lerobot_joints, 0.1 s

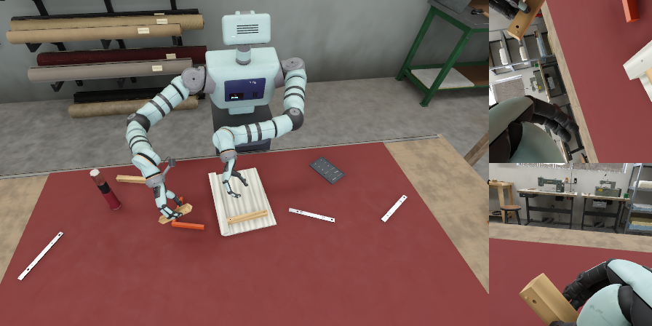R joints 55 65 -25 83 91 -61 67, 672 -314 192, 19 62 -76, 95 -30 0, 16, tips 13 25 104, 19 53 105, 5 53 105. L joints 97 9 -71 72 56 -109 60, 612 -92 185, 51 61 -61, -77 64 -1, 45, tips 13 -10 104, 20 -68 105, 6 -68 105. Torso joints 180. Base. Camera 1180 -180 981, -65 11 -75, 16 99 1
{"right_j1.pos": 54.9, "right_j2.pos": 64.5, "right_j3.pos": -25.3, "right_j4.pos": 82.8, "right_j5.pos": 91.2, "right_j6.pos": -60.7, "right_j7.pos": 67.4, "right_grip.pos": 20, "right_thumb_x.pos": 13.0, "right_thumb_y.pos": 24.9, "right_thumb_z.pos": 103.7, "right_index_x.pos": 19.5, "right_index_y.pos": 53.2, "right_index_z.pos": 105.0, "right_middle_x.pos": 5.4, "right_middle_y.pos": 53.5, "right_middle_z.pos": 104.5, "left_j1.pos": 97.3, "left_j2.pos": 8.5, "left_j3.pos": -71.5, "left_j4.pos": 72.3, "left_j5.pos": 55.8, "left_j6.pos": -108.8, "left_j7.pos": 59.7, "left_grip.pos": 56, "left_thumb_x.pos": 13.1, "left_thumb_y.pos": -10.4, "left_thumb_z.pos": 104.4, "left_index_x.pos": 20.2, "left_index_y.pos": -68.0, "left_index_z.pos": 105.4, "left_middle_x.pos": 5.8, "left_middle_y.pos": -67.7, "left_middle_z.pos": 105.3, "t1.pos": 180.0, "forward.pos": 0.0, "left.pos": 0.0, "turn_left.pos": 0.0}

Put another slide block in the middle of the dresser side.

{"right_j1.pos": 53.9, "right_j2.pos": 61.5, "right_j3.pos": -22.5, "right_j4.pos": 82.2, "right_j5.pos": 98.5, "right_j6.pos": -58.3, "right_j7.pos": 60.8, "right_grip.pos": 1, "right_thumb_x.pos": 14.6, "right_thumb_y.pos": 42.7, "right_thumb_z.pos": 97.5, "right_index_x.pos": 18.4, "right_index_y.pos": 43.9, "right_index_z.pos": 101.6, "right_middle_x.pos": 4.9, "right_middle_y.pos": 45.1, "right_middle_z.pos": 101.1, "left_j1.pos": 98.0, "left_j2.pos": 10.1, "left_j3.pos": -74.9, "left_j4.pos": 76.8, "left_j5.pos": 51.9, "left_j6.pos": -107.5, "left_j7.pos": 56.0, "left_grip.pos": 56, "left_thumb_x.pos": 13.1, "left_thumb_y.pos": -10.2, "left_thumb_z.pos": 104.4, "left_index_x.pos": 20.1, "left_index_y.pos": -68.1, "left_index_z.pos": 105.4, "left_middle_x.pos": 5.7, "left_middle_y.pos": -67.3, "left_middle_z.pos": 105.5, "t1.pos": 180.0, "forward.pos": 0.0, "left.pos": -0.3, "turn_left.pos": 0.0}
